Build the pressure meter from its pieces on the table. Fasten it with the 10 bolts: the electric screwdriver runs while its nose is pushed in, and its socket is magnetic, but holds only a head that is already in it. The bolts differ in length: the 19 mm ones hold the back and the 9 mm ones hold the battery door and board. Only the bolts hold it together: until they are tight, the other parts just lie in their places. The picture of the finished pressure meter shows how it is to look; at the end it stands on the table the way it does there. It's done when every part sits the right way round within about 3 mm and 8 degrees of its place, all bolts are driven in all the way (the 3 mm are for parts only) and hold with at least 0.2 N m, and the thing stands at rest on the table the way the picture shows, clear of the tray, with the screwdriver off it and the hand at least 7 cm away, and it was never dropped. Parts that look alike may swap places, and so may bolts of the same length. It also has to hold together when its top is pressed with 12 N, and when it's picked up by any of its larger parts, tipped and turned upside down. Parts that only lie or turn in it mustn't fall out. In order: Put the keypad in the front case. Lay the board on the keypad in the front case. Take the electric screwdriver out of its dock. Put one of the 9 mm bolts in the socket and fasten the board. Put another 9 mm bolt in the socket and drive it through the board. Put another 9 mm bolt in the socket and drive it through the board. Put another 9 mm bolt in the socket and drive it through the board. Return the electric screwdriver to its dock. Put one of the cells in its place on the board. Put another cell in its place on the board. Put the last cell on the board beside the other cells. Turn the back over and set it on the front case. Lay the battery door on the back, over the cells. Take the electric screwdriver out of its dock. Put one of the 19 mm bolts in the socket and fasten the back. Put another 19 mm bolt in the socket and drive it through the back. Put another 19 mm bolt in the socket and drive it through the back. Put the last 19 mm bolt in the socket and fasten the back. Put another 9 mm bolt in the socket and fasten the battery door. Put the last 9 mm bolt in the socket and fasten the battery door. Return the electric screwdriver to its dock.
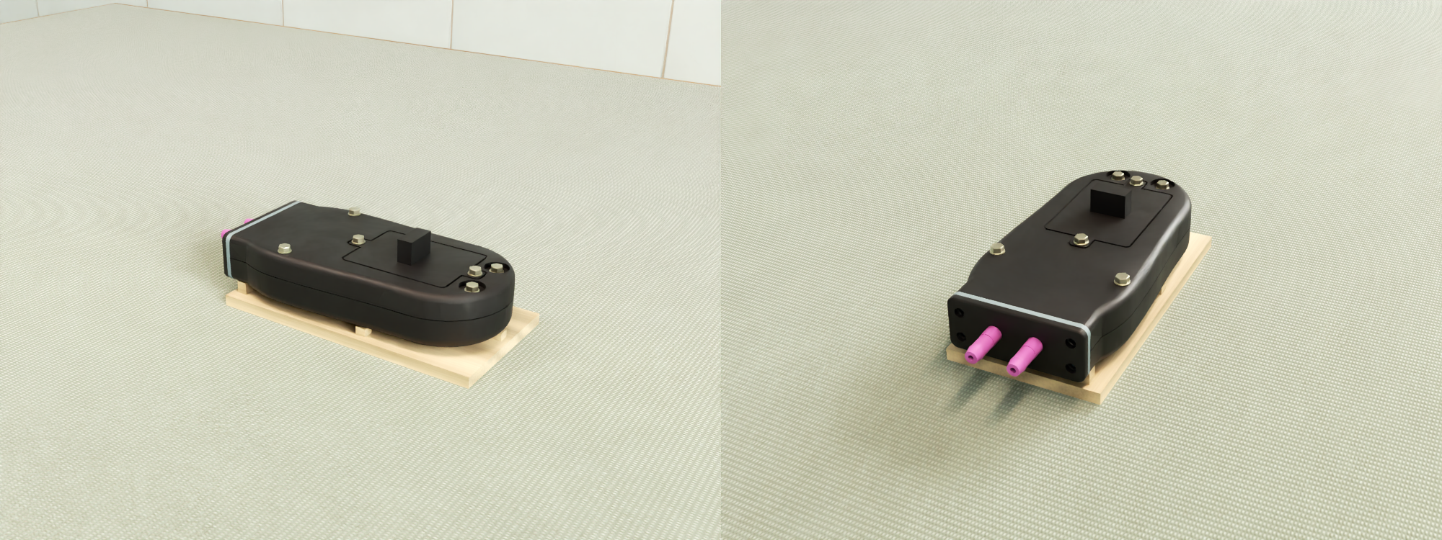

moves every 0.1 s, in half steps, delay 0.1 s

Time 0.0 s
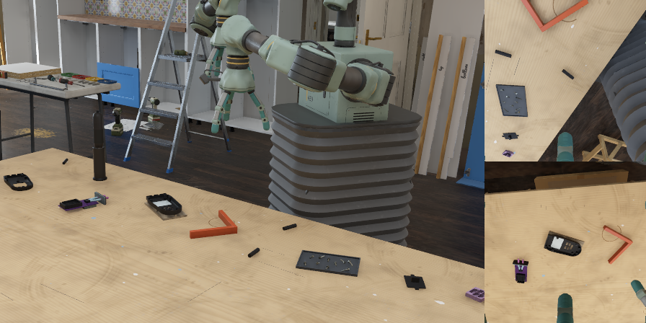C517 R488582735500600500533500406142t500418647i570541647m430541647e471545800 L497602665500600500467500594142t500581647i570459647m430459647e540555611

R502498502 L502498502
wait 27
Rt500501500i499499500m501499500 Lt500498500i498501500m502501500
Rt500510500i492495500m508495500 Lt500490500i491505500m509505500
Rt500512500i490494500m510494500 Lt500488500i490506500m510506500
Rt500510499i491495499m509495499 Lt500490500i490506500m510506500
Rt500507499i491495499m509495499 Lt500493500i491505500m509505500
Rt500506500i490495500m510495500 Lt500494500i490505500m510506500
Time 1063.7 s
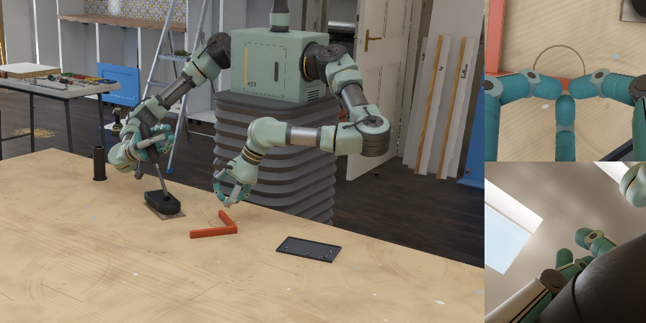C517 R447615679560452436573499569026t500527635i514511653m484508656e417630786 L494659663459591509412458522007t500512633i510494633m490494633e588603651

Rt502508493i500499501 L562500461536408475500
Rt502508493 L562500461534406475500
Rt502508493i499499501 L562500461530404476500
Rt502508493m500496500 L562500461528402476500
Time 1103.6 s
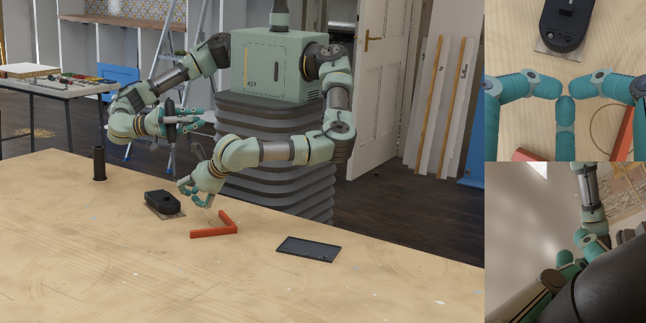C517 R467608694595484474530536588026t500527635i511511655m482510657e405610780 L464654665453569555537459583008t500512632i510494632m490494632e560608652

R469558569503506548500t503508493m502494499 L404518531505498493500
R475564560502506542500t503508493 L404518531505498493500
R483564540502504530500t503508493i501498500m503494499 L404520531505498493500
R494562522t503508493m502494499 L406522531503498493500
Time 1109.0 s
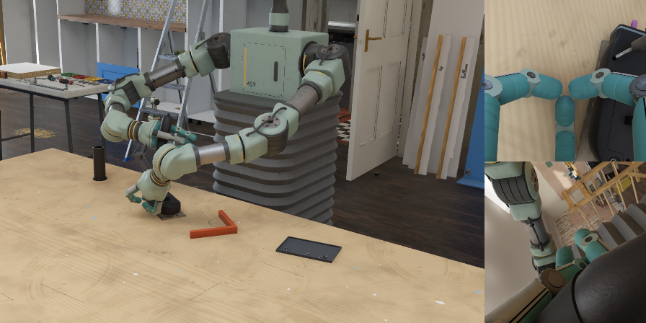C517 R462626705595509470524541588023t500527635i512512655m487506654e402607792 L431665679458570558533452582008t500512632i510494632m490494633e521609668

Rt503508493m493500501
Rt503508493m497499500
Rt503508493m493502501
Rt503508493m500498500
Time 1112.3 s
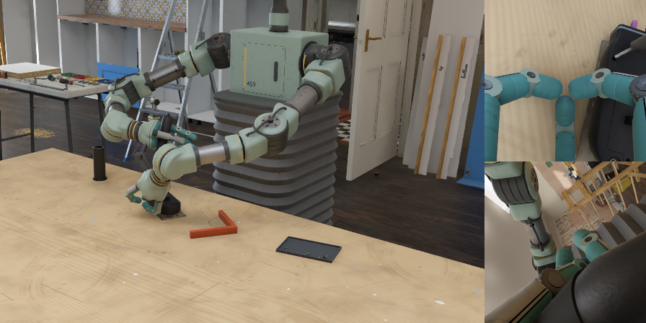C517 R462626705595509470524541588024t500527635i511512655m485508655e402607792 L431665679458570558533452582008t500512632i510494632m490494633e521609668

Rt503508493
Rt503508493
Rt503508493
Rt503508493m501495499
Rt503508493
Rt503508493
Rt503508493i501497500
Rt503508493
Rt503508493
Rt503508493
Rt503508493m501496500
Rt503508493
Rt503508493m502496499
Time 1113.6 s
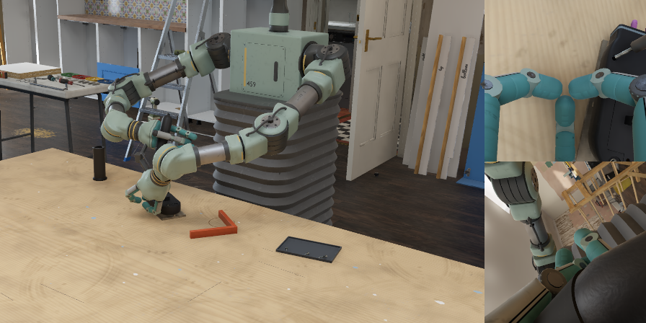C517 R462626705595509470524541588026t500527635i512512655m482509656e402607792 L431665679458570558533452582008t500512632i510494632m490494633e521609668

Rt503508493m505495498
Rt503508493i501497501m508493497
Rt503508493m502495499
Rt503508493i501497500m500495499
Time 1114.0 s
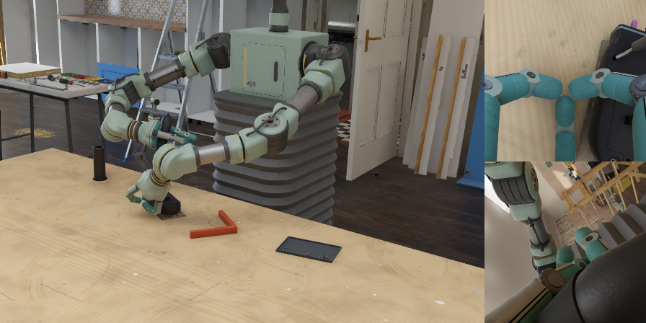C517 R462626705595509470524541588025t500527635i515513656m487508655e402607792 L431665679458570558533452582008t500512632i510494632m490494633e521609668

Rt503508493
Rt503508493i499496499m499495499
Rt503508493m499495499
Rt503508493m498495498
Rt503508493i499497500
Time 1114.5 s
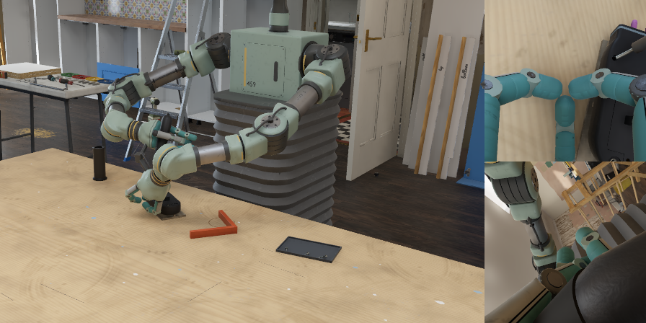C517 R462626705595509470524541588025t500527635i513513655m486508656e402607792 L431665679458570558533452582008t500512632i510494632m490494633e521609668

R504498499t503508493m498495498
R504500499t503508493m498496498
R504502499t503508493i500496500m496498500
Rt503508493i499496499m494499501
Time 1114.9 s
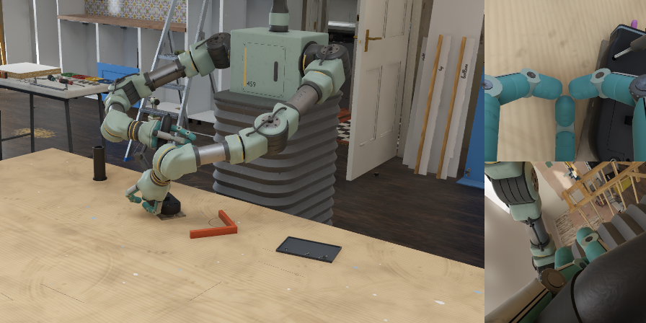C517 R462626704595509470524541588025t500527635i514514656m487506653e402608791 L431665679458570558533452582008t500512632i510494632m490494633e521609668

R504502501t503508493i498495499m493501502
Rt503508493
R505500503t503508493m496500501
R505500503t503508493
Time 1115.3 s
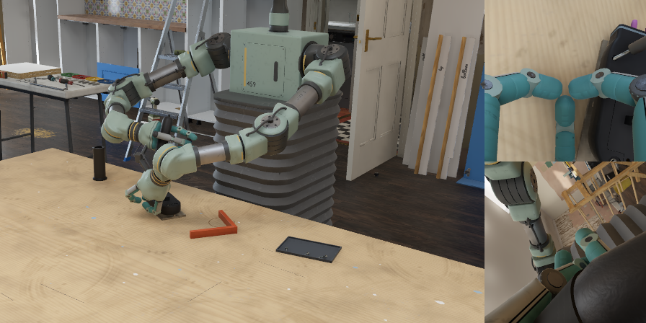C517 R462627704595509470524541588028t500527635i513513655m481509655e402608791 L431665679458570558533452582008t500512632i510494632m490494633e521609668

R505500505t503508493
Rt503508493m499499501
R505498505t503508493
R505498505t503508493m502497500
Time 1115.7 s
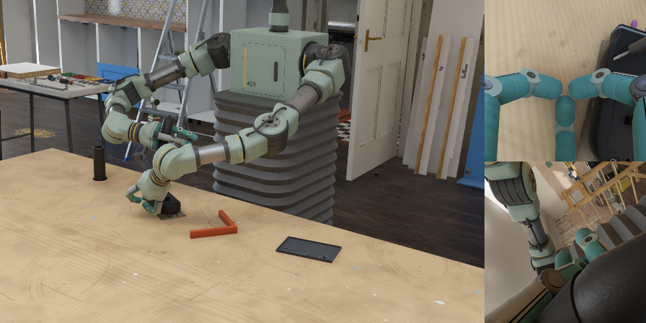C517 R462628705595509470524541588029t500527635i513513655m480510656e402608792 L431665679458570558533452582008t500512632i510494632m490494633e521609668

R502494500504500499500t503508493m506494499
R495488487511500494500t503508493i500496499m507493498
R487482474520500490500t503508493e501490461
R480478461528500484500t503508493m506493497
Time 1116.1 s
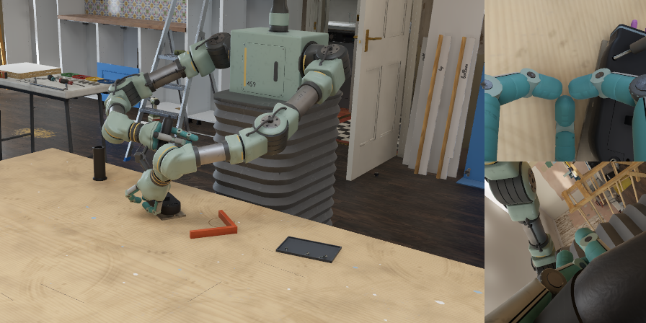C517 R461627704595508470525537589025t500527635i512511655m485508656e402608791 L431665679458570558533452582008t500512632i510494632m490494633e521609668

R477476454531500484500t503508493i500496500
R476478450533500481500t503508493i501497500
R474480450533500483500t503508493i499497500
R476484452531500484500t503508493i500498500m499496500
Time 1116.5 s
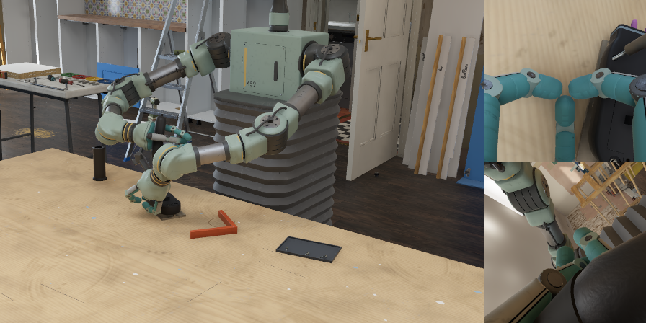C517 R458624698596504471527522594022t500527635i513511655m488506654e403606783 L431665679458570558533452582008t500512632i510494632m490494633e521608668

R479486457526500485500t503508493
R483488465522500488500t503508493m499497500
R489490474517500491500t503508493m500496500 L504496501
Rt503508493
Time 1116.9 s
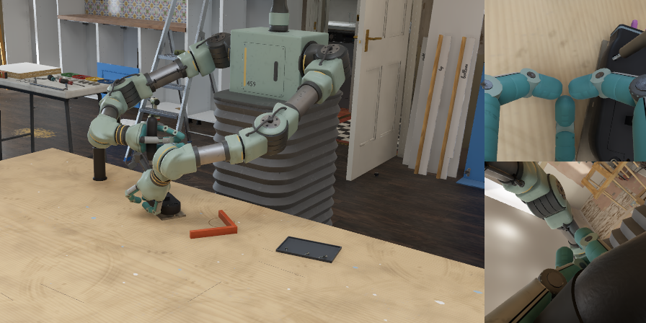C517 R454623691596500472528506596024t500527635i513512655m487507655e404606776 L431665679458570558533452582008t500512632i510494632m490494633e521608668

R498496492504500499500t503508493m500497500
R502496498t503508493
Rt503508493m500496499
R504496501t503508493
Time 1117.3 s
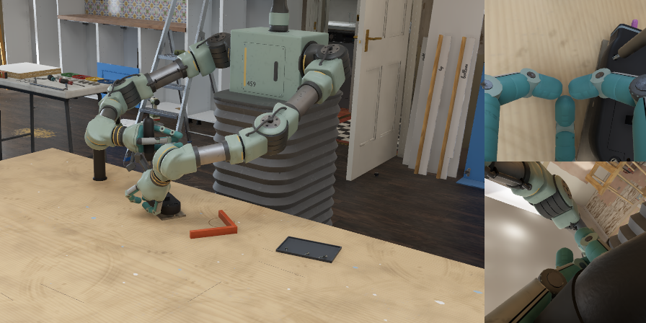C517 R453622689596499472528502596025t500527635i513512655m485508656e404606775 L431665679458570558533452582008t500512632i510494632m490494633e521608668

Rt503508493
Rt503508493
R504498501t503508493
R504502501t503508493i500498500
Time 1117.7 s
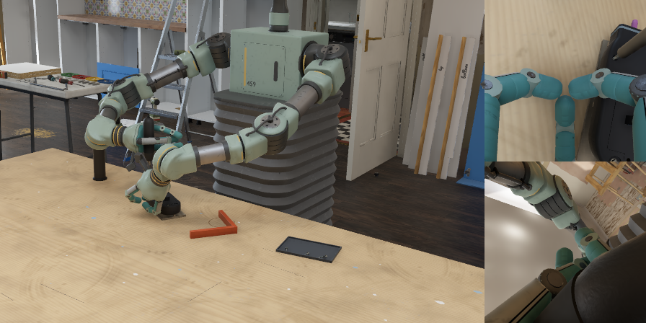C517 R453622690596499472528502596025t500527635i513512655m485507655e404606775 L431665679458570558533452582008t500512632i510494632m490494633e521608668

R502506502t503508493
R502508502t503508493
R502508502t503508493
R504508501t503508493i499496499m500497500
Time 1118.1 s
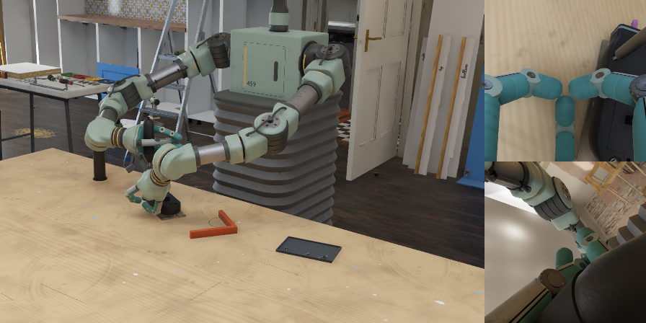C517 R453624690596499472528502596026t500527635i513513656m485507655e405606775 L431665679458570558533452582008t500512632i510494632m490494633e521608668

R504508501t503508493
R504510501t503508493m500497500
R504512501t503508493
R502512500t503508493i500496500
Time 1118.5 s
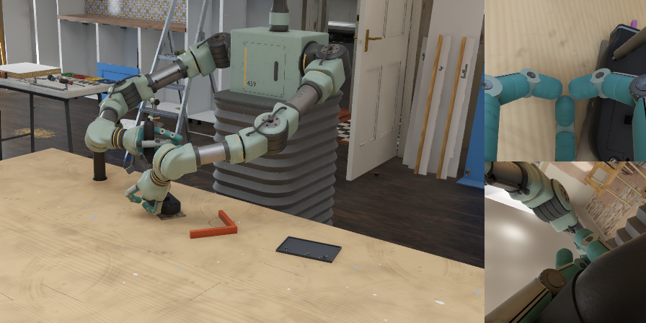C517 R453625690596500472528502596026t500527635i512512655m484508656e405607774 L431665679458570558533452582008t500512632i510494632m490494633e521608668

R502510500t503508493
R502510500t503508493
R502510502t503508493i500496500
R502512502t503508493i501496500m502496499
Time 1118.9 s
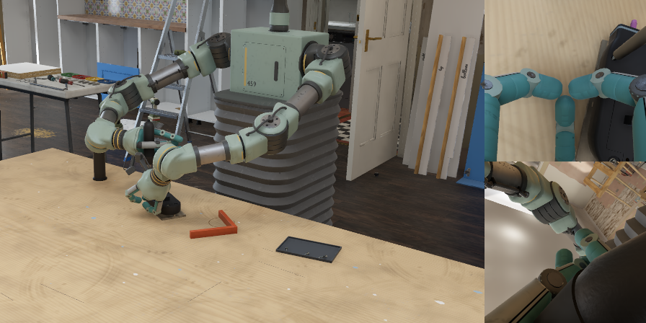C517 R453626690596501472528502596026t500527635i512513655m484508656e405607774 L431665679458570558533452582008t500512632i510494632m490494633e521608668

R502512502t503508493
R502514502t503508493
R502514502t503508493m502497499
R502516502t503508493
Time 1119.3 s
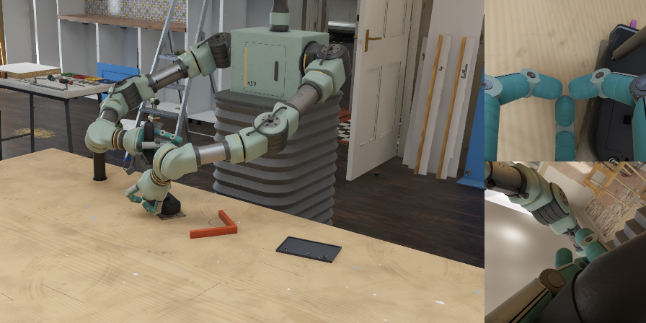C517 R453626690596501472528502596025t500527635i513513655m485507655e405607774 L431665679458570558533452582008t500512632i510494632m490494633e521608668

R502518502t503508493i500495499
Rt503508493
R502520502t503508493m501498500
Rt503508493i501495500
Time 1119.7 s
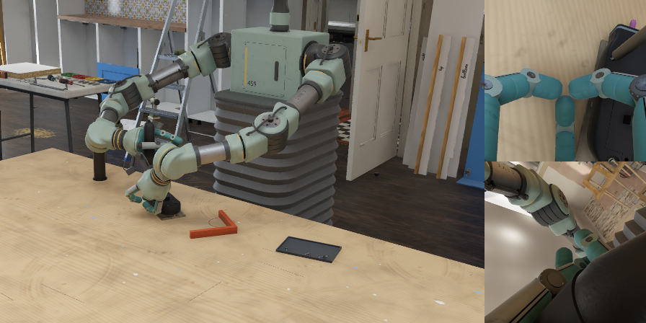C517 R453626689596502472528502596024t500527635i511512655m485507655e405606774 L431665679458570558533452582008t500512632i510494632m490494633e521608668

R500522502t503508493i502495500m501498500
Rt503508493i501495500
R501524504t503508493i502495500m501499500
R501526504t503508493m503498499
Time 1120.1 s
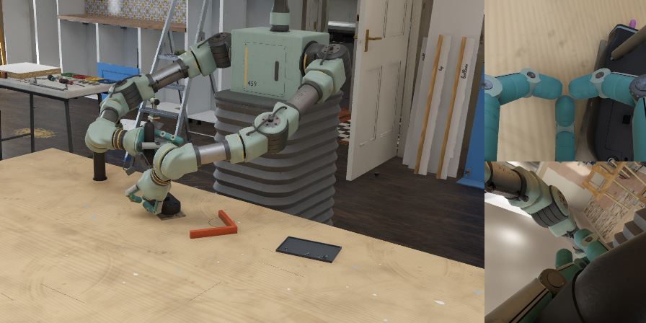C517 R453626689596503472528502596026t500527635i512512655m483509656e405606774 L432665679458570558533453582008t500512632i510494632m490494633e521608668

Rt503508493
R500526502t503508493
R500528502t503508493i503495500m501498499
Rt503508493m501498499
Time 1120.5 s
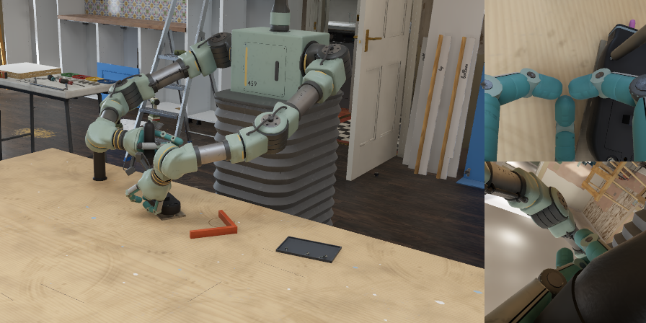C517 R453627689596503471528502596025t500527635i512513655m485508655e405606773 L432665679458570558533453582008t500512632i510494632m490494633e521608668

R501528504t503508493
Rt503508493i502494500
Rt503508493m501498500
Rt503508493m500498500
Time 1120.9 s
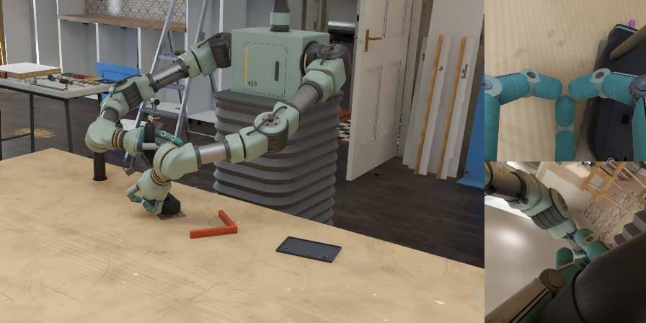C517 R453627689596504471529502596025t500527635i512513655m486507655e405606773 L432665679458570558533453582008t500512632i510494632m490494633e521608668

Rt503508493i503494500m501498500
Rt503508493m500498500
Rt503508493
Rt503508493
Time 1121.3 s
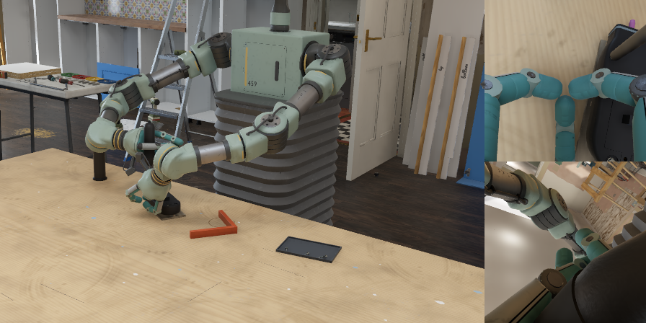C517 R453627689596504471529502596026t500527635i513513655m484508656e405606773 L432665679458570558533453582008t500512632i510494632m490494633e521608668

Rt503508493
Rt503508493m501498499
R501526506t503508493i503493500
Rt503508493
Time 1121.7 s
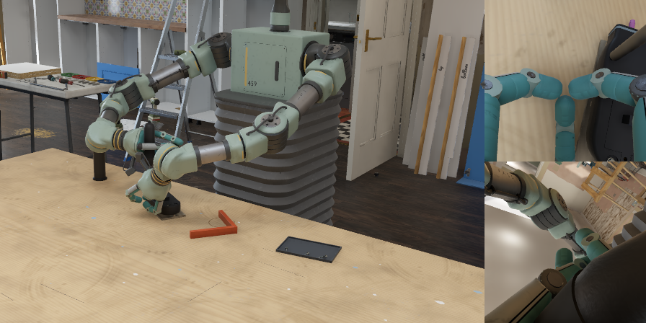C517 R453627689596504471529502596025t500527635i513513655m485507655e405606773 L432665679458570558533453582008t500512632i510494632m490494633e521608668

Rt503508493m501499500
Rt503508493m502498500
Rt503508493i502494500m502498500
Rt503508493m501499500
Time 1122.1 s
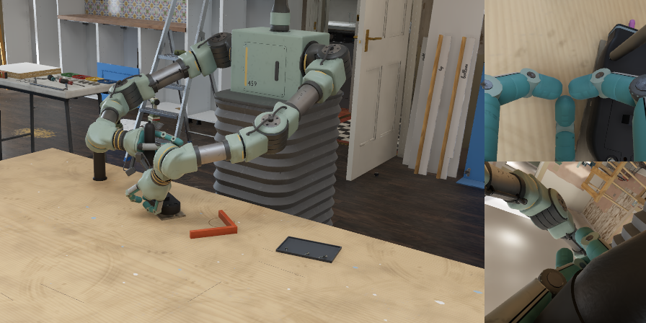C517 R453627689596504471529503596026t500527635i514512655m485508656e405606774 L432665679458570558533453582008t500512632i510494632m490494633e521608668

R501526504t503508493i501494500
Rt503508493m500499500
Rt503508493
R501526504t503508493m500498500
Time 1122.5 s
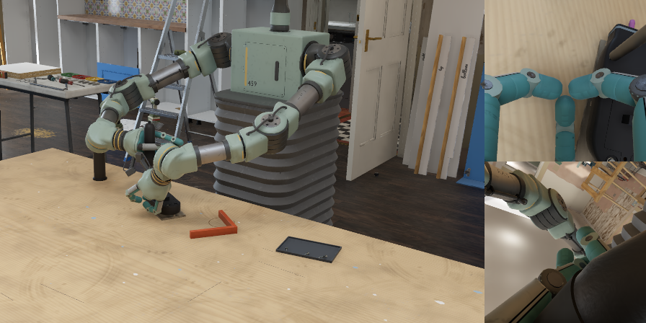C517 R453627689596504471529502596027t500527635i515513656m484509656e405607773 L432665679458570558533453582008t500512632i510494632m490494633e521608668

Rt503508493i499493499m501497499
R501526504t503508493
Rt503508493
Rt503508493i501494500
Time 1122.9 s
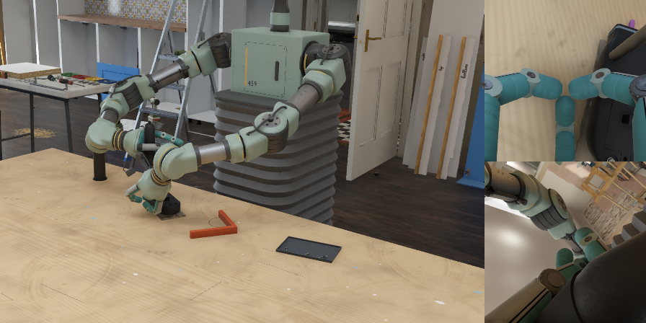C517 R453627689596504471529502596025t500527635i513512656m485508655e405607773 L432665679458570558533453582008t500512632i510494632m490494633e521608668

Rt503508493
Rt503508493i502494500
Rt503508493
Rt503508493i499492499
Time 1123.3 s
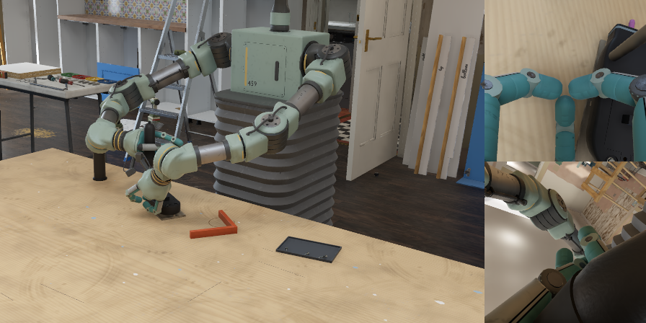C517 R453628689596504471529502596028t500527635i516514657m485508655e405607773 L432665679458570558533453582008t500512632i510494632m490494633e521608668

Rt503508493
Rt503508493i497491498
R501524504t503508493
Rt503508493i498491498
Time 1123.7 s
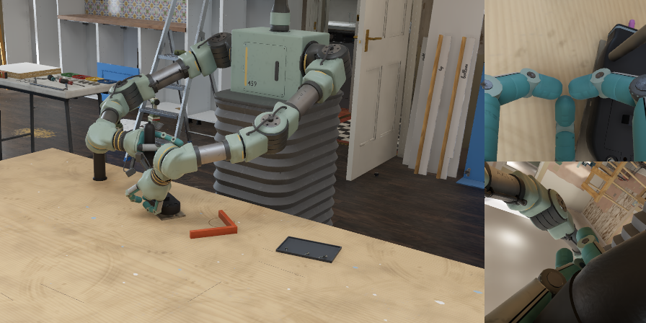C517 R454628689596503471529502596025t500527635i513513656m485508655e405607773 L432665679458570558533453582008t500512632i510494632m490494633e521608668

Rt503508493i501493499
Rt503508493
Rt503508493i502493499
Rt503508493i502493499
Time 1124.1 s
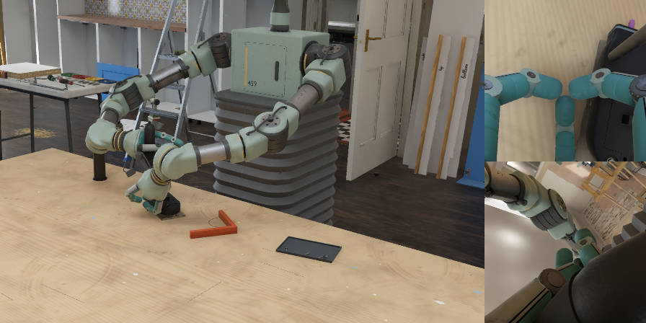C517 R453628689596503471529502596025t500527635i512513656m485508655e405607773 L432665679458570558533453582008t500512632i510494632m490494633e521608668

Rt503508493i502493498m500499500
Rt503508493
Rt503508493i503493498
Rt503508493i503494498
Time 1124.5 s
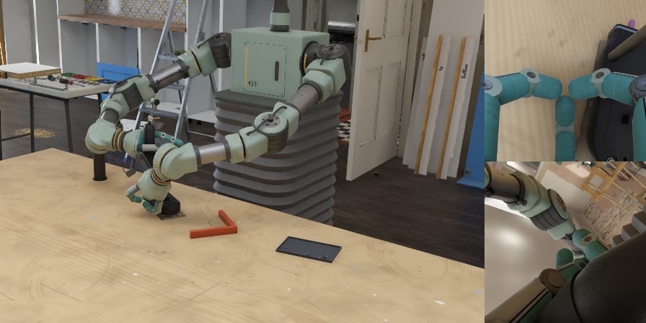C517 R453628689596503471529503596024t500527635i511510654m484508655e405607773 L432665679458570558533453582008t500512632i510494632m490494633e521608668

Rt503508493i505496499
Rt503508493i503496500
Rt503508493i508500502
Rt503508493i503497501
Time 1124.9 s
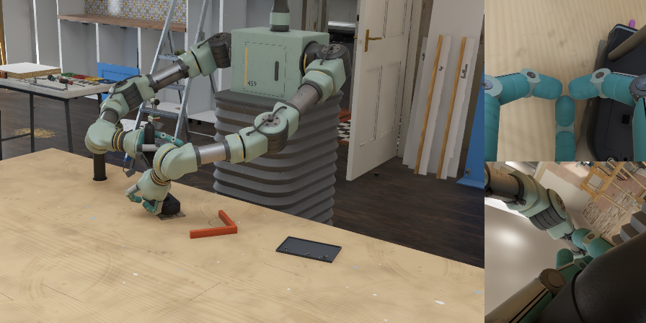C517 R453628689596504472528503596025t500527635i513510653m484509655e405607773 L431665679458570558533453582008t500512632i510494632m490494633e521608668

Rt503508493i507500502
Rt503508493i499496500m501497500
Rt503508493
Rt503508493i497495500
Rt503508493i502498501m500498500
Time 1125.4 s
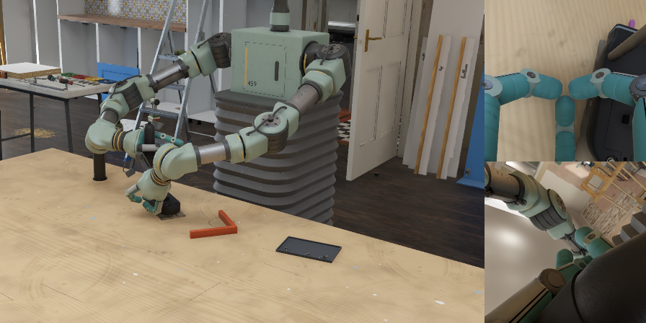C517 R453628689596504472528503596026t500527635i513512655m483509656e405607773 L432665679458570558533453582008t500512632i510494632m490494633e521608668

Rt503508493i501497500
R502518508496500491500t503508493i498495499
R499508515490500490500t503508493m503496499
R495502527481498487500t503508493i497495499
R492500540473498485500t503508493i497495499
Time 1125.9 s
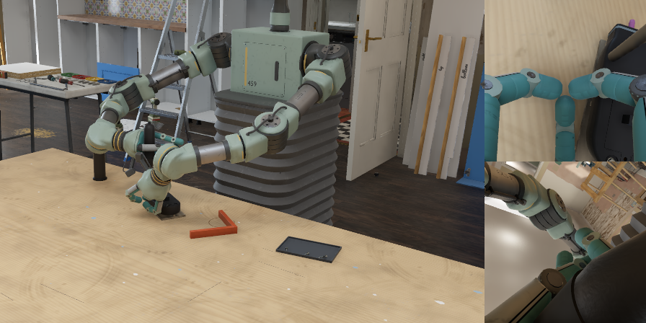C517 R453628690596502472528506596026t500527635i512512655m483509656e405607775 L431665679458570558533452582008t500512632i510494632m490494633e521608668

R490500551466498484500t503508493i497494499m501497499
R488502555462500483500t503508493
R488502555460500485500t503508493i499495500m502496499
R490502555460500485500t503508493i500496500m503496498e507530527
